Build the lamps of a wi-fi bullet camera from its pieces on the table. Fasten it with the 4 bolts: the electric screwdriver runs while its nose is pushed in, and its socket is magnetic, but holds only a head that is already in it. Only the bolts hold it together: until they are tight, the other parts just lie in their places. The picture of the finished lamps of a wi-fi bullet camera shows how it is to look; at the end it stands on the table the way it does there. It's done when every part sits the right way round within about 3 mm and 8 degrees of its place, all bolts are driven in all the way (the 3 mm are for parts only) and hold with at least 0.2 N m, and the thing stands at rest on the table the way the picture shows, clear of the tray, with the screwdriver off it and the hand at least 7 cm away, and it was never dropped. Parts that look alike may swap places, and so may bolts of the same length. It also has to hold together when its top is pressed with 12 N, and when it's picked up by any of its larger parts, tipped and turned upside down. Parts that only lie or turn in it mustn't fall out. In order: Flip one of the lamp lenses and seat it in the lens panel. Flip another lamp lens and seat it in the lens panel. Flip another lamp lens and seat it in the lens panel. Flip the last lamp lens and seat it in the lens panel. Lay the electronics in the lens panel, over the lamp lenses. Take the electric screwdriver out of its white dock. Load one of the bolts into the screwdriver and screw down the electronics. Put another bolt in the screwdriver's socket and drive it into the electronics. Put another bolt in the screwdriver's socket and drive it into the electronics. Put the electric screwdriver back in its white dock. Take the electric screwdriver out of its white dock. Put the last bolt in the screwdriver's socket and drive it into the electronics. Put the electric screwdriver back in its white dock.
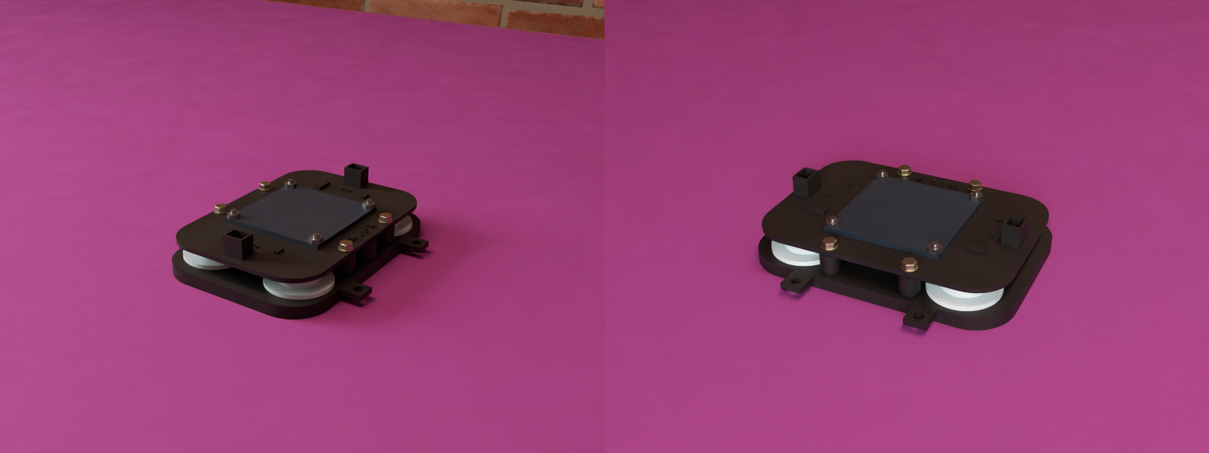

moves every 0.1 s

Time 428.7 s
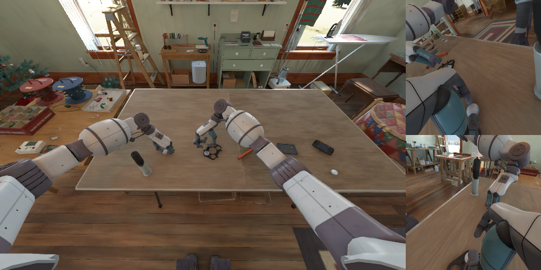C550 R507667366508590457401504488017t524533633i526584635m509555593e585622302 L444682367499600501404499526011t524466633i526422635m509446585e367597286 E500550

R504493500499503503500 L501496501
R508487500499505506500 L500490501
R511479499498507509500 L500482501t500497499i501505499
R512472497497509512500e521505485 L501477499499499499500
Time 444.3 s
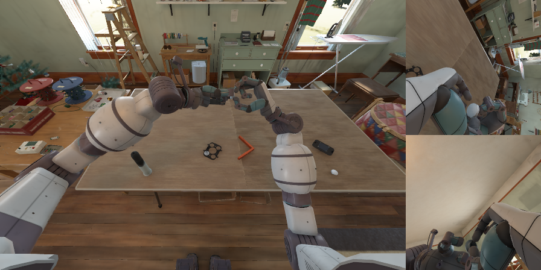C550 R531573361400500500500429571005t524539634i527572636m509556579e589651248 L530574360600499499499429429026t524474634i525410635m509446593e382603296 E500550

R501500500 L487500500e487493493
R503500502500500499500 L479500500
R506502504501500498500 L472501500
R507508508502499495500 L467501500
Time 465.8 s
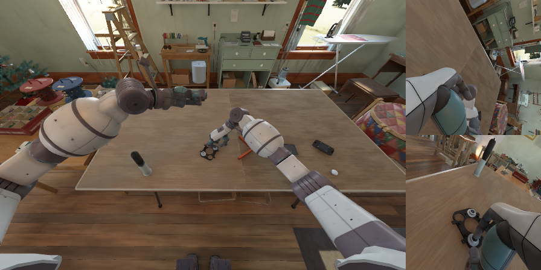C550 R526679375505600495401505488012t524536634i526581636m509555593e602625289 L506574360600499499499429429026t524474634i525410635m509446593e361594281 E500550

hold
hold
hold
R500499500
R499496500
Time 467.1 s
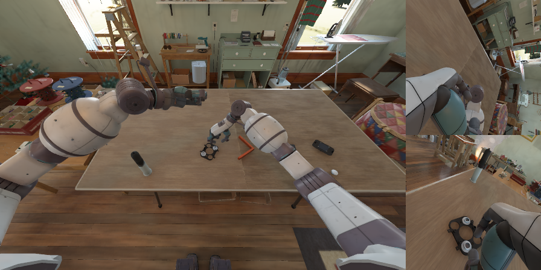C550 R526667375505600495401505488016t524533633i525584636m509555593e605623290 L506574360600499499499429429026t524474634i525410635m509446593e361594281 E500550

hold
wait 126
R502499499
R507500498500501500500t500497500i500502500
R515502495501502500500t500494501i499506500
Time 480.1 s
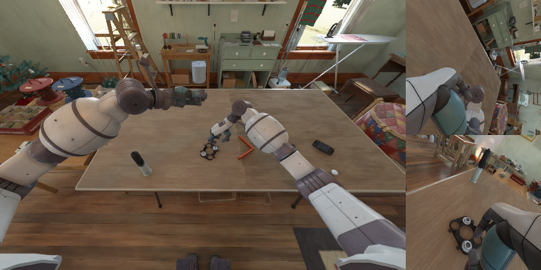C550 R527666375505600495401505489017t524532633i525584636m509555593e606623290 L506574360600499499499429429026t524474634i525410635m509446593e361594281 E500550

R525504491501504500500t500494501
R536502487500505500500t500496500
R543502485500506500500e534496473
R546504485501507501500i500501499
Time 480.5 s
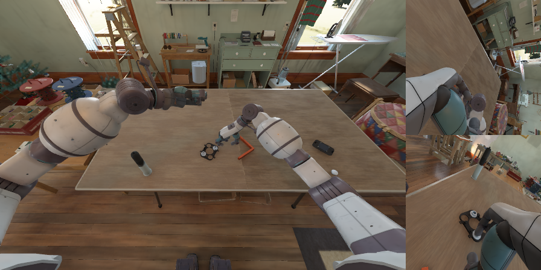C550 R541667370505600496400505496025t524527634i525590636m509555593e617622281 L506574360600499499499429429026t524474634i525410635m509446593e361594281 E500550

R547505485501508501500
R549505483500508500500
R549503482500507500500
R548502481500507501500
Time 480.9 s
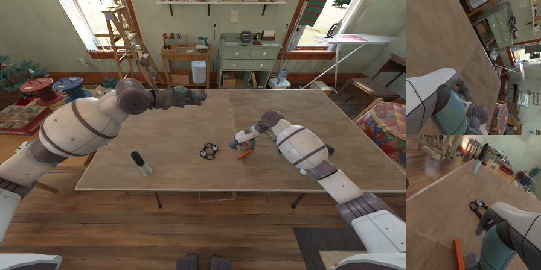C550 R562669363504600496400504507026t524526634i525590635m509555593e631620266 L506574360600499499499429429026t524474634i525410635m509446593e361594281 E500550

R548502482501507500500
R547502483501507500500
R547501483500507500500
R546499484500507501500
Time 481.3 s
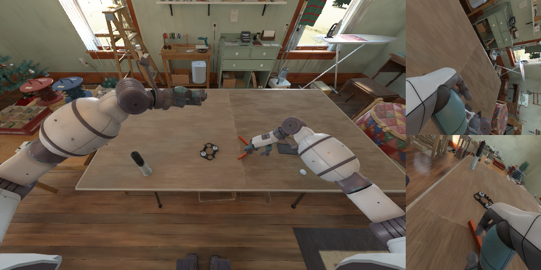C550 R582670355503600497402504518026t524526634i525590635m509555593e644614251 L506574360600499499499429429026t524474634i525410635m509446593e361594281 E500550

R546498484501507501500
R547498483501507500500
R548498483500508500500
R548498483500508500500
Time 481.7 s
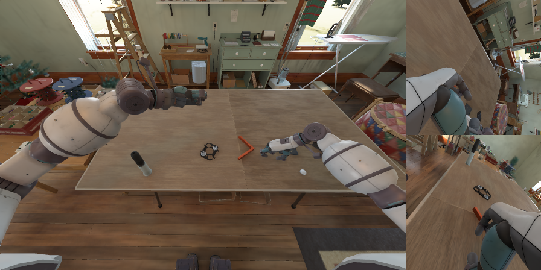C550 R603669348502600498404502529026t524526634i525590635m509555593e654605238 L506574360600499499499429429026t524474634i525410635m509446593e361594281 E500550

R548498482500507500500
R548498482501507500500
R548498483501507500500
R547499483500507500500
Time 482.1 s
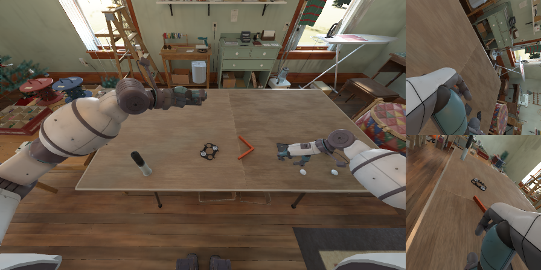C550 R623668341501600499408501539026t524526634i525590635m509555593e661596226 L506574360600499499499429429026t524474634i525410635m509446593e361594281 E500550

R546499484500507500500
R543501483500507500500
R538505484500506500500
R528512487500504500500
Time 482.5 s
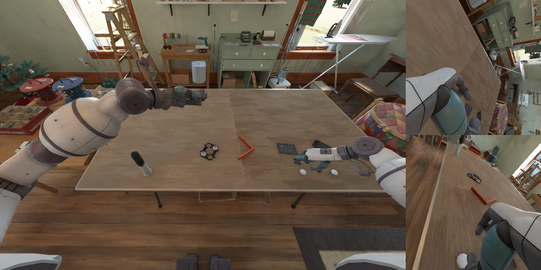C550 R642668334500600499412500548026t524526634i525590635m509555593e664589217 L506574360600499499499429429026t524474634i525410635m509446593e361594281 E500550

R518517493500503500500
R508518497
R503514499
R500508500
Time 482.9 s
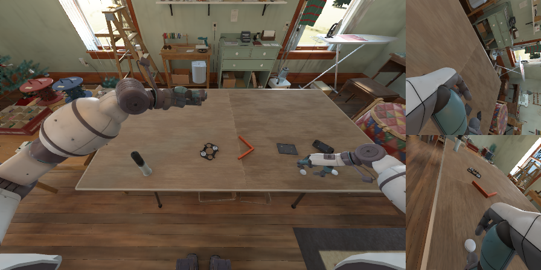C550 R647675331500600500414500551026t524526634i525590635m509555593e663592215 L506574360600499499499429429026t524474634i525410635m509446593e361594281 E500550

hold
hold
hold
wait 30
R500501500
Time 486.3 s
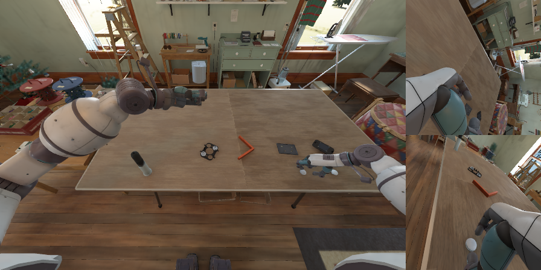C550 R647676332500600500414500551026t524526634i525590635m509555593e662592215 L506574360600499499499429429026t524474634i525410635m509446593e361594281 E500550

hold
R499502501
R497503503
R496505504
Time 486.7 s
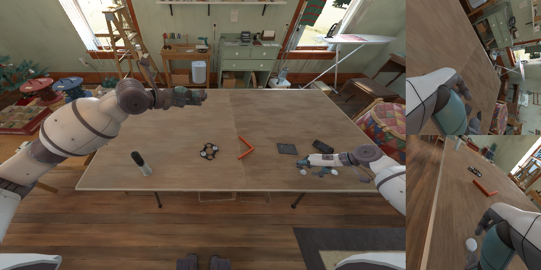C550 R646677332500600499414500551026t524526634i525590635m509555593e662593216 L506574360600499499499429429026t524474634i525410635m509446593e361594281 E500550

R495508505
R495509505e498505506
R497509504
R499507503
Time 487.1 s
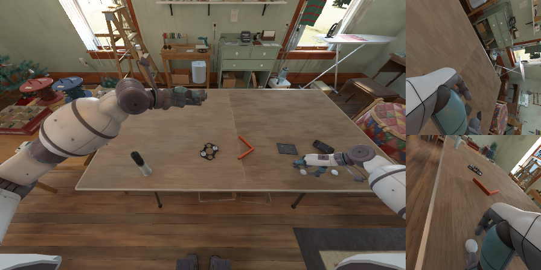C550 R644680334500600499414501551026t524526634i525590635m509555593e661595218 L506574359600499499499429429026t524474634i525410635m509446593e361594281 E500550

R500506500
R500504499
hold
R499501500
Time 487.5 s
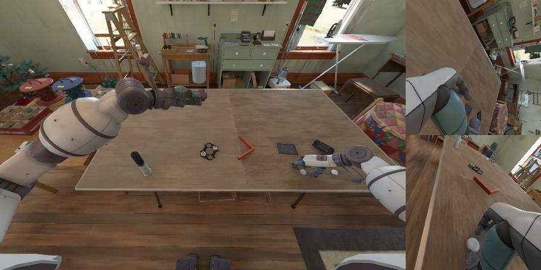C550 R644682334500600499414500551026t524526634i525590635m509555593e660597218 L506574360600499499499429429026t524474634i525410635m509446593e361594281 E500550

Rt500503500i500498500
Rt500506500i500494501
Rt500509500i501491501
Rt500510500i501490500
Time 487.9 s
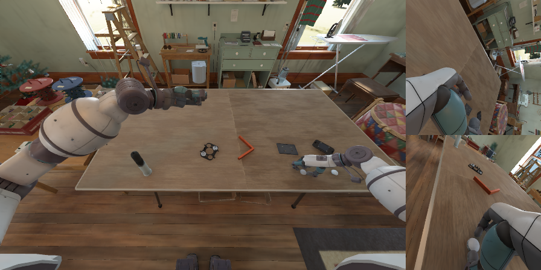C550 R644682334500600500414500551018t524532634i525585636m509555593e660597218 L506574360600499499499429429026t524474634i525410635m509446593e361594281 E500550

Ri501494500
Rt500499500i500499500
Rt500495498i500497498m500500499
Rt501496498i501496498m500499496
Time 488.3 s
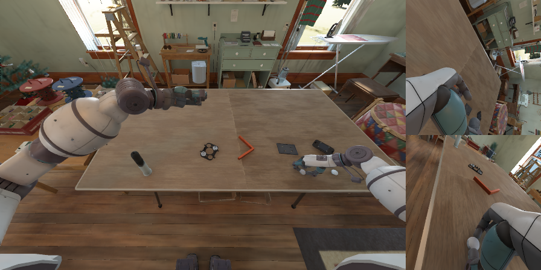C550 R644682334500600499414500551014t524534634i526581636m509555593e660597218 L506574360600499499499429429026t524474634i525410635m509446593e361594281 E500550

Rt501499499
Rt500503499i500496499m500500496
Rt500503500m500500496
hold
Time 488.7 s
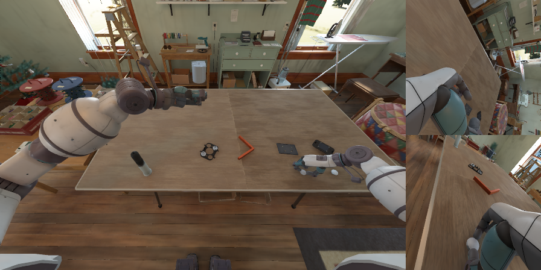C550 R644682334500600500414500551012t524534632i526577634m509554587e660597218 L506574360600499499499429429026t524474634i525410635m509446593e361594281 E500550

Rt500502500i501497500m500500497
hold
hold
hold
hold
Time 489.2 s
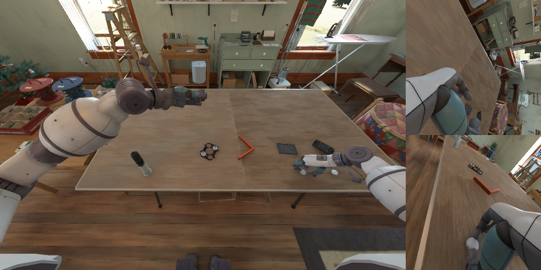C550 R644682334500600500414500551011t525534633i527577635m509554585e660597218 L506574360600499499499429429026t524474634i525410635m509446593e361594281 E500550

hold
hold
hold
hold
hold
hold
hold
hold
Ri500497499
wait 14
R500501500 L500501501
R500500500 L501502502
R500496499 L504505507t500496500i500504500
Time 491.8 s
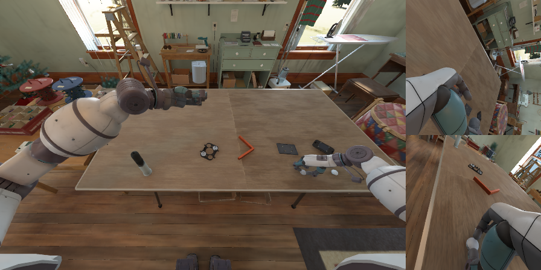C550 R644681334500600499414500551011t525534633i527577635m509554585e661597218 L507575360600499499499429429026t524474634i525410635m509446593e361594281 E500550

R500490499 L508510513t500495500i500505500
R499484500 L514517521i500505500
R498479502500500501500 L520524528t500497500i500503500
R492475504500500504500 L523528532i500502500e527515518
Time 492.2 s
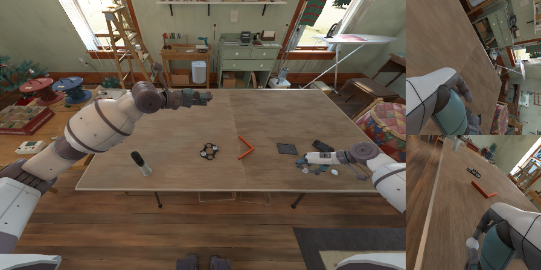C550 R643674334499600500414500551011t525534633i526577635m509554585e662593217 L513583370600499498498429429017t524469634i525415635m509446593e369599286 E500550

R485473507499501507500 L522528533t500501500
R476473511499501510500 L518524529t500500499i500503499m500500499
R468475514498502512500 L514520522t501497498i501505498m500500496
R464475517498502514500 L510512515t501495498i501505498
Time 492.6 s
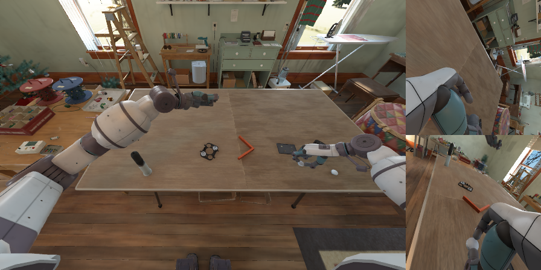C550 R631662339484599498416488553011t525534633i526577635m509554585e662594220 L521592381600499498498429429014t524467632i526420634m509446590e379604293 E500550

R464476518498502515500e492514515 L506506508t500500501i500498501m500500502
R465477518498502515500
R466477517498502515500
R465477517499502516500 L500501500
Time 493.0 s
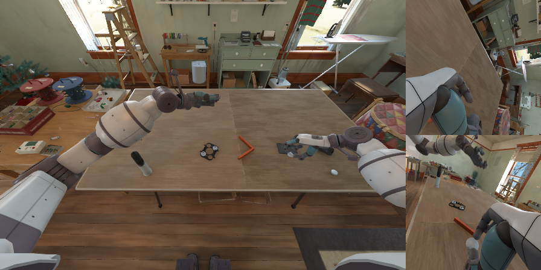C550 R615652347463593496422472556011t525534633i526577635m509554585e658601227 L522593383600499499499429429016t524467634i526417635m509446593e381605294 E500550

R465478518499502516500
R466478518498502515500
R466477517498502515500
R465476517498502515500e486517515
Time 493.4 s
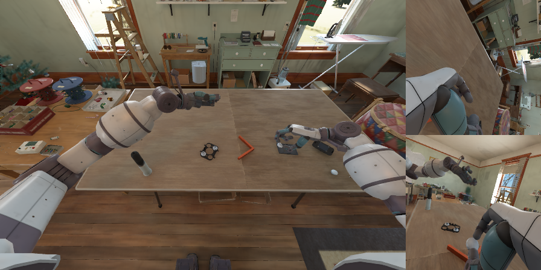C550 R602643353446584495430458558011t525534633i526577635m509554585e652609233 L522593383600499499499429429016t524468634i526417635m509446593e381605294 E500550

R464477518498502515500
R464476519499502515500
R463476518499502516500
R463476516498502516500 L500500500
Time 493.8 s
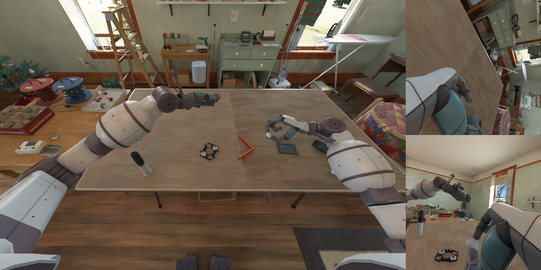C550 R583630362426567494444444561011t525534633i526577635m509554585e644617240 L522593383600499499499429429016t524468634i526417635m509446593e381605294 E500550

R463477515498503515500e480518512
R464477515498503515500
R465478516499502515500
R465480516499502515500
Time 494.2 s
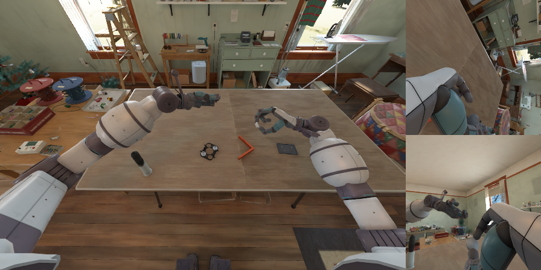C550 R569621368415552494457437564011t525534633i526577635m509554585e635625247 L522593383600499499499429429016t524468634i526417635m509446593e381605294 E500550

R464479517498503515500
R464479517498503515500e472518514
R464478518498502515500
R464479517499502515500
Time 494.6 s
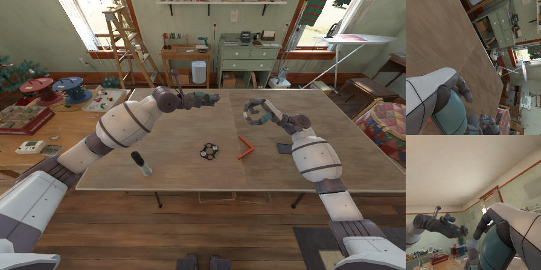C550 R554611376405532496473431567011t525534633i526577635m509554585e623633253 L522593383600499499499429429016t524468634i526417635m509446593e381605294 E500550

R463481516499503515500
R463481515498503515500e464518511
R465480515498502514500
R470482513498502513500
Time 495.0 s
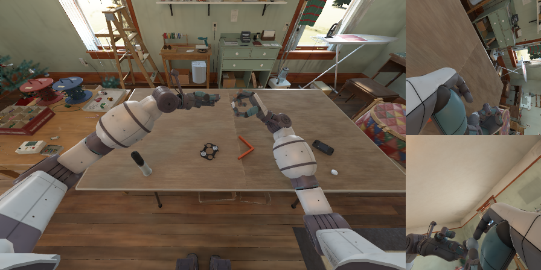C550 R536600383400509498492429570011t525534633i526577635m509554585e607640259 L522593383600499499499429429016t524468634i526417635m509446593e381605294 E500550

R477486510499502510500
R485490506500502507500
R493494504
R498498502
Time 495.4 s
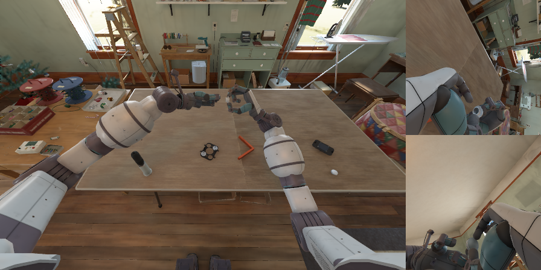C550 R531596386400501500499429570011t525534633i526577635m509554585e598643262 L522593383600499499499429429016t524468634i526417635m509446593e381605294 E500550

hold
R499500500
hold
hold
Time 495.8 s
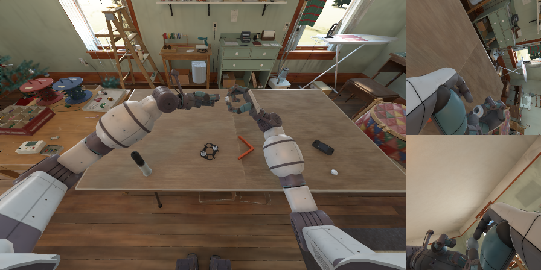C550 R530596386400501500500429571011t525534633i526577635m509554585e598643262 L522593383600499499499429429016t524468634i526417635m509446593e381605294 E500550

hold
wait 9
L501500500
L503502501
L506504502500500499500
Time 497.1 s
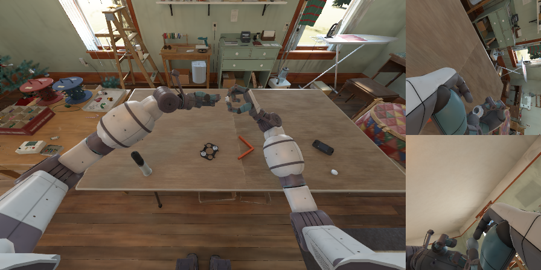C550 R530596386400501500500429570011t525534633i526577635m509554585e598643262 L523594383600499499499429429016t524468634i526417635m509446593e382605294 E500550

L510505503
L512506504500499499500
R501500500t500502498 L513505503500499499500
L512504502
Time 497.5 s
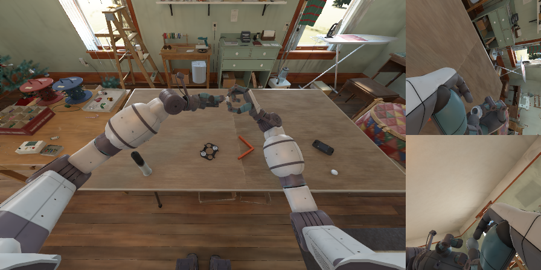C550 R530596386400501500500429571011t525535633i526577635m509554585e598643262 L528596384600497499498429429016t524468634i526417635m509446593e386608296 E500550

L510501501
Rt500501499 L507500500e504500504
L504499500
L502499501
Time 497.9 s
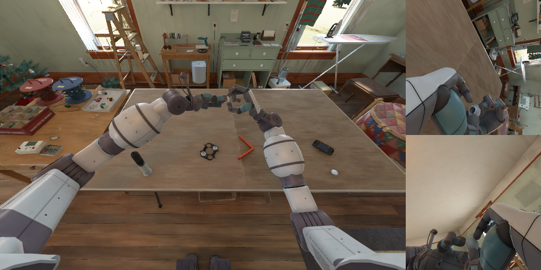C550 R530596386400501500500429571011t525535633i526577635m509554585e598643262 L530596384600497500498429429016t524468634i526417635m509446593e388608297 E500550

hold
hold
Lt500498500i500502500
Lt500495500i500505500
hold
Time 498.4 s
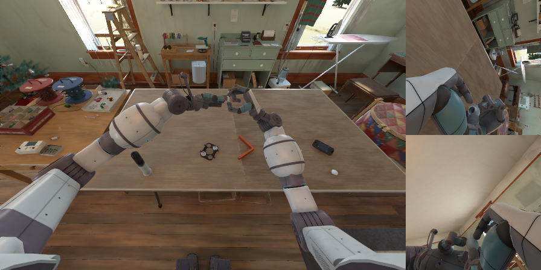C550 R531596386400501500500429571011t525535633i526577635m509554585e598643262 L531596385600497500498429429011t524464634i526420635m509446593e388608297 E500550

Li501505500
Lt500498500i501505500
Li501505500
Lt499503499i500505500
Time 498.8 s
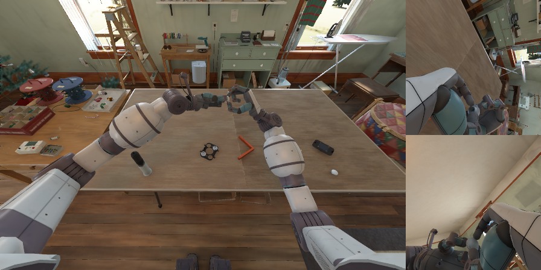C550 R531596386400501500500429571011t525535633i526577635m509554585e598643262 L531596385600497500498429429006t524462634i527426635m509446593e388608297 E500550

Lt500501499i500501500
Lt500498499i500501499m500500498
Li500501498m500500496
L500500500t500496499i500503499
Lm500500496
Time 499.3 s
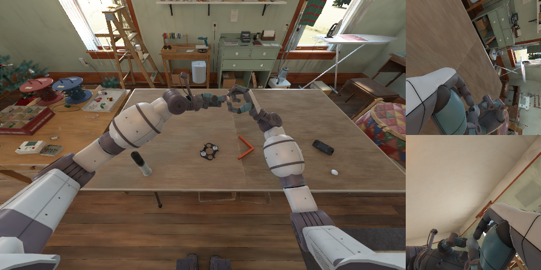C550 R531596386400501500500429571011t525535633i526577635m509554585e598643262 L531596385600497500498429429005t524462633i527427635m509446590e388608297 E500550

Lm500500496
Lt501496499i501504498m500500496
Lt501495499i501505498m500500496
Li501506498m500500496
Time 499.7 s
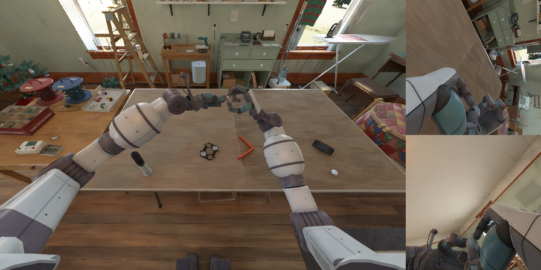C550 R531596386400501500500429571011t525535633i526577635m509554585e598643262 L531596385600497500498429429004t524461633i527427635m509446585e388608297 E500550

Lt500494498m500500496
hold
Lm500499497
Li501506497
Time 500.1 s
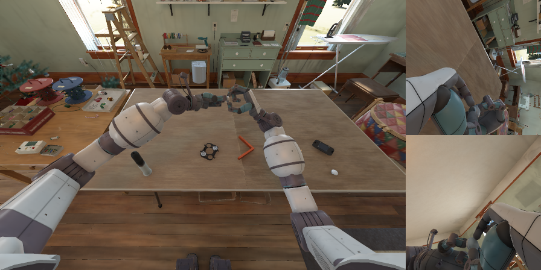C550 R531596386400501500500429571011t525535633i526577635m509554585e598643262 L531596385600497500498429429005t524461633i527428636m509445580e388608297 E500550

Lm500499498
hold
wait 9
Rt499501500
Ri500496498
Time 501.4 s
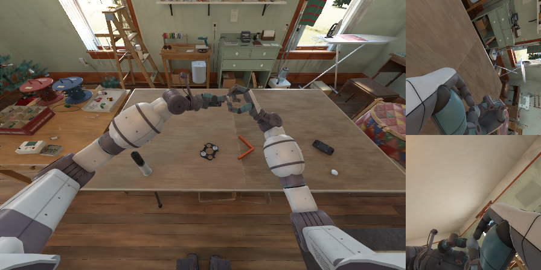C550 R531596386400501500500429570011t524535633i526577635m509554585e598643262 L531596385600497500498429429005t524462633i527428636m509444578e388608297 E500550

hold
hold
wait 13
Lt501494498
hold
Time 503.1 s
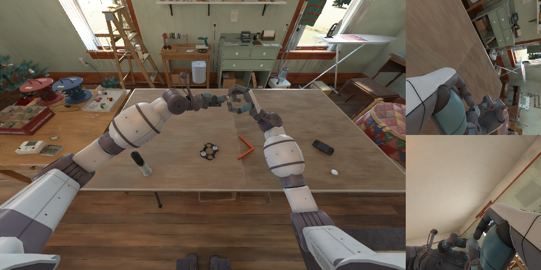C550 R531596386400501500500429571011t524535633i526577635m509554585e598643262 L531596385600497500498429429005t524462633i527428636m509444578e388608297 E500550

hold
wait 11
Ri501497499
Rt500500499i500499500
Rt500499500i500501500
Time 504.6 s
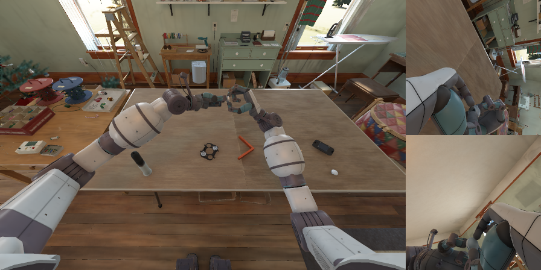C550 R531596386400501500500429571011t524534633i526577635m509554585e598643262 L531596385600497500498429429005t524462633i527428636m509444578e388608297 E500550

hold
Rt500499501i500501500
Rt500498500i500501500
Rt500496500i499504500
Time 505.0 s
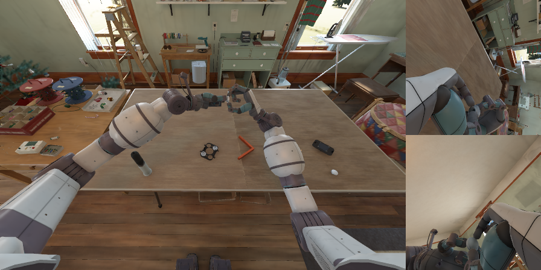C550 R531596386400501500500429571014t524532633i526579635m509554585e598643262 L531596385600497500498429429005t524462633i527428636m509444578e388608297 E500550

Rt500493500i498510500m500500503
Rt500492500i499512500m500500505
Rt500496500i499507500m500500506
Rt500499500m500500505
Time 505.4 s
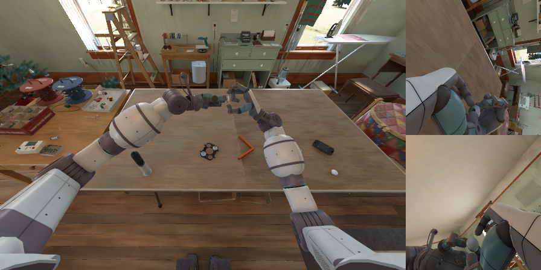C550 R530596386400501500500429571027t524525633i525590635m509554590e598643262 L531596385600497500498429429005t524462634i527428636m509444578e388608297 E500550

Rt500501500
Rt500501500
R501500500
R504500500
R510500500 L499500500
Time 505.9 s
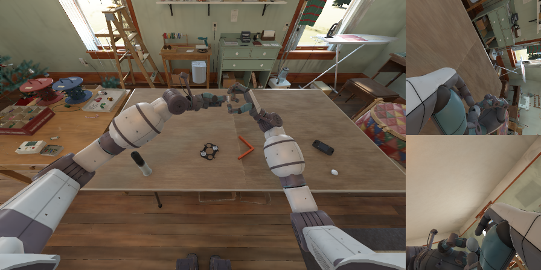C550 R531596386400501500500429570026t524526633i525590635m509554592e598643262 L531596385600497500498429429005t524462634i527428636m509444578e388608297 E500550

R518501500 L498500499
R526503497500500498500 L495501497500500501500
R533506494500500495500 L492504495501501503500
R538511491500500492500e532489489 L490509491501501507500
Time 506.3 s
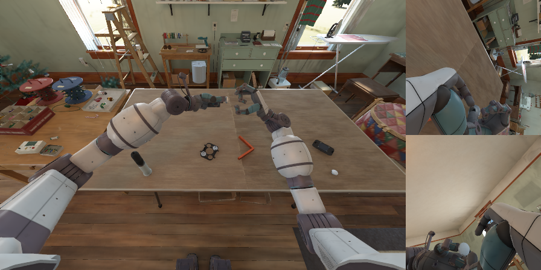C550 R542597385400504500497429570026t524526633i525590635m509554592e604642260 L529597383600499499499430429005t524462634i527428636m509444578e386608296 E500550

R541516488500500490500 L489513486502502511500
R544520486500500488500 L490517481503503515500
R545521485500499487500e537482484 L492519479503503517500
R545521485500499487500 L494520478503503518500
